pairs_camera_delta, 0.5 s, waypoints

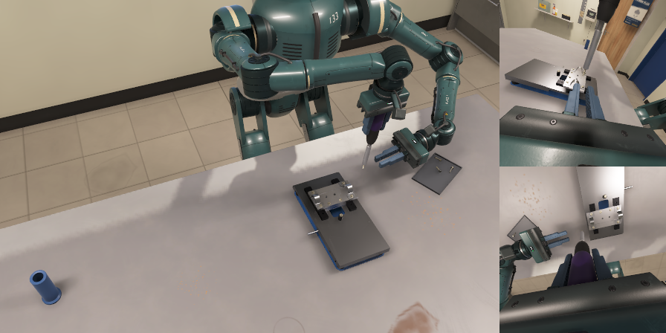R 320 -102 1166, -2 61 79, -93 28 -23, 34. L 378 -16 1301, -91 41 -13, -41 -73 55, 13. Base. Camera 1091, 0 -66 -75

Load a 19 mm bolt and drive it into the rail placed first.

R: position x=-76 y=+62 z=-32 rotation rx=+0.0 ry=-0.1 rz=+0.1 grip=-34 | L: position x=+99 y=-12 z=+44 rotation rx=+40.1 ry=+3.8 rz=-24.5 grip=-1 | base forward=+0 left=+0 turn_left=+0.0
